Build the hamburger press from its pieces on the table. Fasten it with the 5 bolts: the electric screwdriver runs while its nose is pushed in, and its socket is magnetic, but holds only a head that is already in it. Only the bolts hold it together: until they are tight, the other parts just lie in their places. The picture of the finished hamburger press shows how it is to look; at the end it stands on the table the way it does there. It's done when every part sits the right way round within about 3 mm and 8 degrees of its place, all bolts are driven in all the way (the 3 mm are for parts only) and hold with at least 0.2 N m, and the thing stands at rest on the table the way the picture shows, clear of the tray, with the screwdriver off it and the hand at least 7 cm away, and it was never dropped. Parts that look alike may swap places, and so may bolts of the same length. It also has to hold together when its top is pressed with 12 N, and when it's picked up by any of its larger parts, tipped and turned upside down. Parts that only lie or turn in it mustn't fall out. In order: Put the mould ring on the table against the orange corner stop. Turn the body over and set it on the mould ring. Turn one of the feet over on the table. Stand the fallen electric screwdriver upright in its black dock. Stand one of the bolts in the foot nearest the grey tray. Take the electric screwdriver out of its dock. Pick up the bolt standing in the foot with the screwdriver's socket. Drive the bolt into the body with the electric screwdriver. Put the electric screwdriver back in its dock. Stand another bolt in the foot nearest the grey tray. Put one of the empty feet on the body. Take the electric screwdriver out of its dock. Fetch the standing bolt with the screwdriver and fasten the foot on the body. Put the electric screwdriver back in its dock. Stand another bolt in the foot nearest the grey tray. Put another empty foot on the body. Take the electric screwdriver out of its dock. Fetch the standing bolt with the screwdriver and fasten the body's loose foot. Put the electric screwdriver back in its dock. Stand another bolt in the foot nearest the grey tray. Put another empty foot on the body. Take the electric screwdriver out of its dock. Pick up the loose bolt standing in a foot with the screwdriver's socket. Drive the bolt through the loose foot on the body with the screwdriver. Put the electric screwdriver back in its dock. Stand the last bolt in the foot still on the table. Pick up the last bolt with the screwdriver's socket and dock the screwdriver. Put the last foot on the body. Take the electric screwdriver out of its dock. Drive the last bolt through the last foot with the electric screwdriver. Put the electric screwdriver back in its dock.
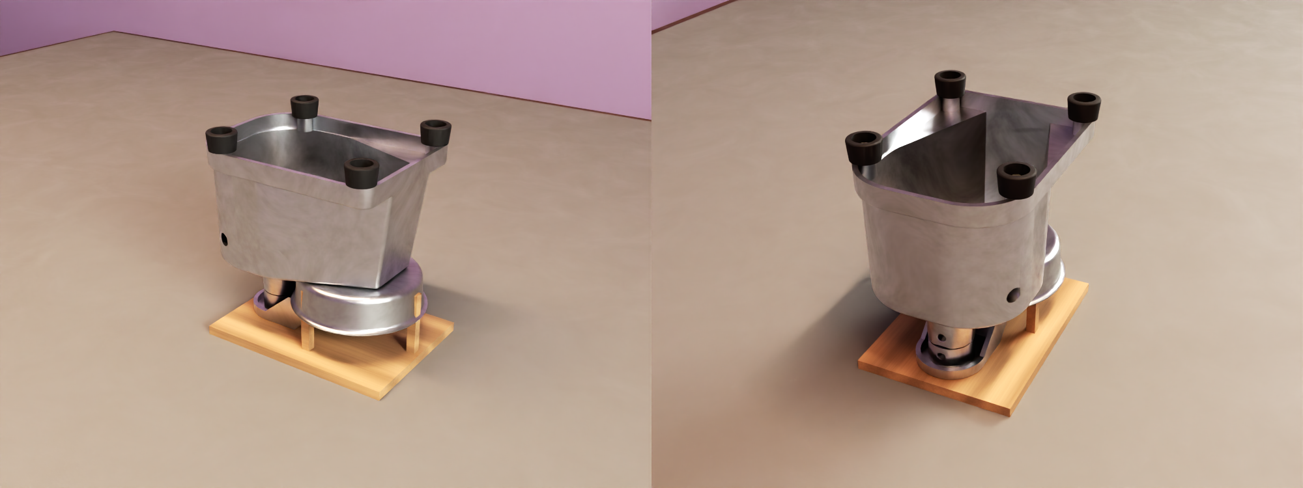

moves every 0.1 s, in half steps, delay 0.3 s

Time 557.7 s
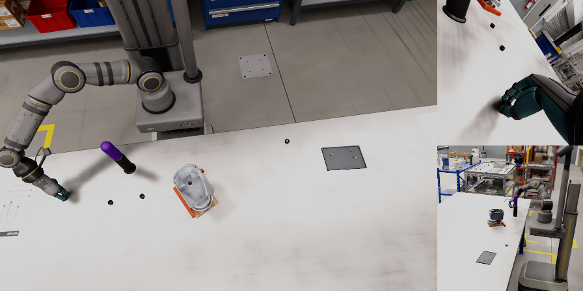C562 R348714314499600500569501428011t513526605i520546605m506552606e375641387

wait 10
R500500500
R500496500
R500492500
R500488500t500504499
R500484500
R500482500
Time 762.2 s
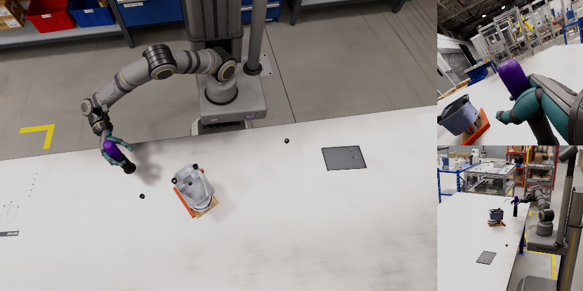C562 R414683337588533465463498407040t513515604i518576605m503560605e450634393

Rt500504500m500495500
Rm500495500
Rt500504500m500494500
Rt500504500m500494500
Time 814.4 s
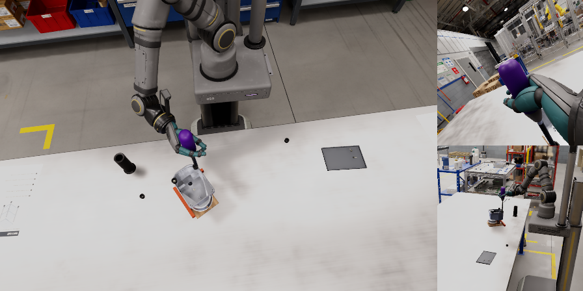C562 R484647326597522488488497401000t514542602i517566606m503544604e465578399

hold
Rt499507497
hold
hold
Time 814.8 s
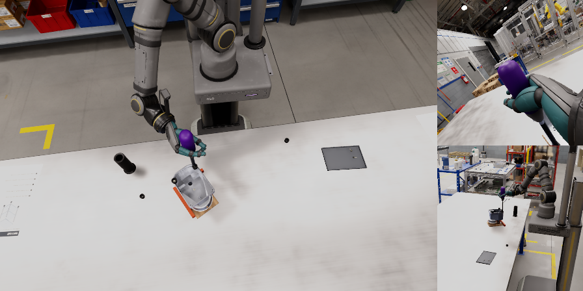C562 R484647326597522488488499401000t513542602i517566606m503544604e466578399

hold
hold
hold
hold
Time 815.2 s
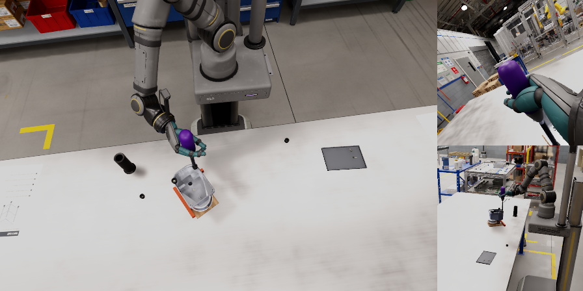C562 R484647326597522488488499401000t513543602i517566606m503544604e466578399

R499498498499500498500
R499496498
R499496498498500496500
Rt500506497
R499500498
hold
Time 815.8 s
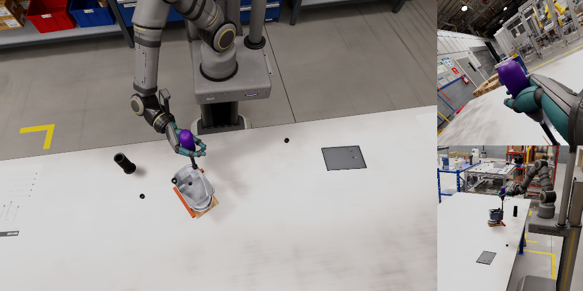C562 R484647326597522488488498401000t513543602i517566606m503544604e466578399

R501502497
hold
hold
R500500500
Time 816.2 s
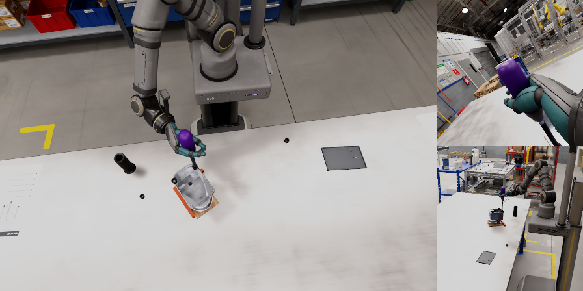C562 R483646325597520488488498401000t513543601i517566606m503544604e465578399

R500502500
hold
R500504500
R500498500
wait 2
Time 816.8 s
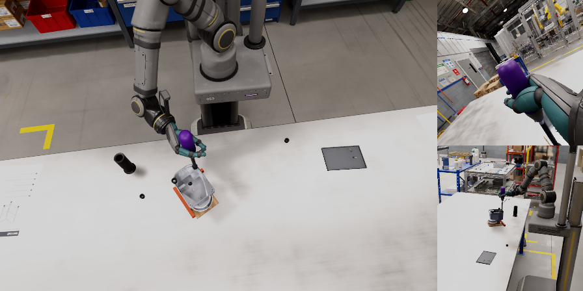C562 R484647325597520488488498401000t513543601i517566606m503544604e465578399

hold
hold
hold
hold
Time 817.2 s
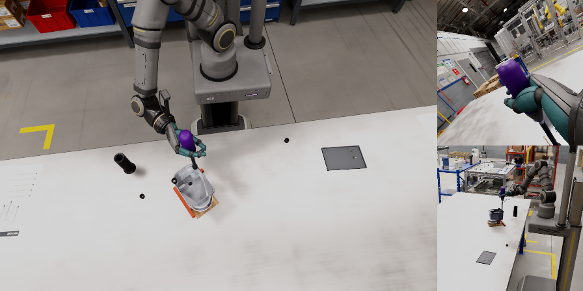C562 R484647325597521488488498401000t513543601i517566606m503544604e465578399

R500502500
R500504500
R500508500
R500510500499500498500
R502510499
hold
Rt499505498
R500506500
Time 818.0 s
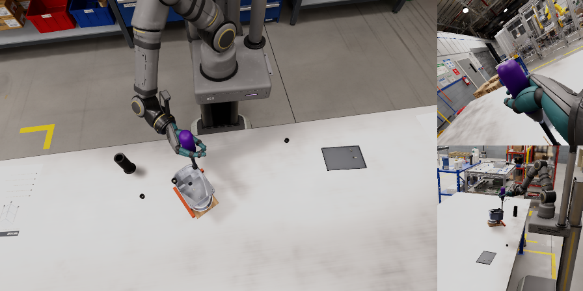C562 R484647325597520488488497401000t514543601i518566606m503544604e465579398

R499502498
R499498498502500499500
R499494498
hold
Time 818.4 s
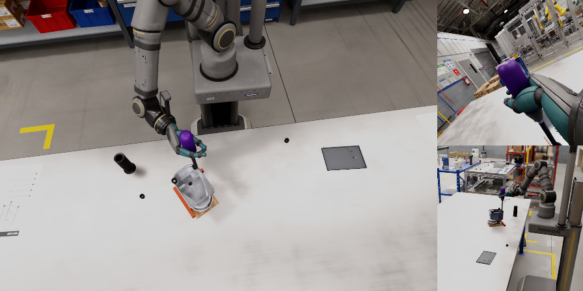C562 R484648325597520488488497401000t514543601i518566606m503544604e464579398

hold
hold
hold
hold
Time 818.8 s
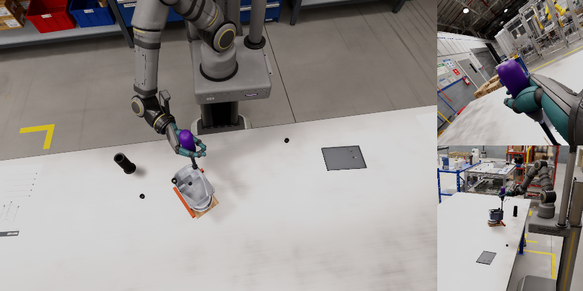C562 R484647325597521488488497401000t514543601i518566606m503544604e465579399

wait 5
R502498499
R501494497501500502500
R501492497
hold
hold
hold
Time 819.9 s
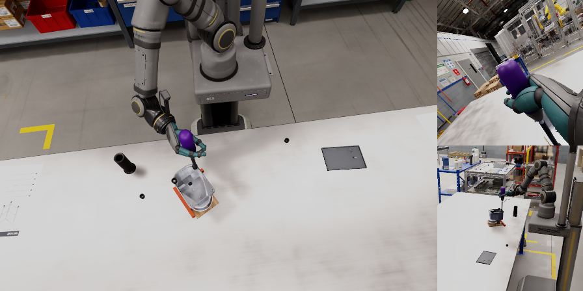C562 R484647325597520488488498401000t513543601i518566606m503544604e465578399

hold
hold
hold
hold
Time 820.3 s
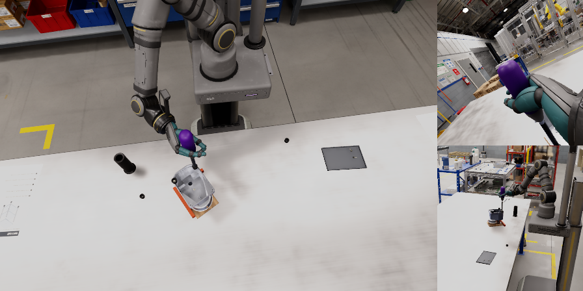C562 R484646325597521488488498401000t513543601i518566606m503544604e465578399

hold
hold
Ri499499500
R499498503502500499500
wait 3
R500500500
R500502500
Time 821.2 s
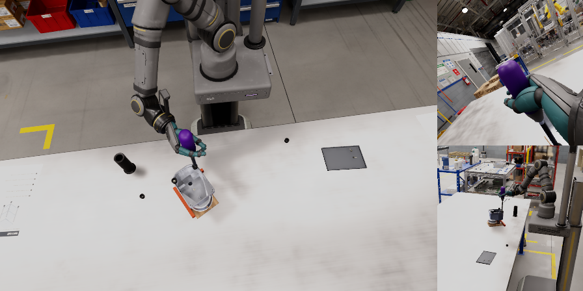C562 R484646325597520488488498401000t513543601i517566605m503544604e465578399

hold
R500502500
R500502500
R500504500
hold
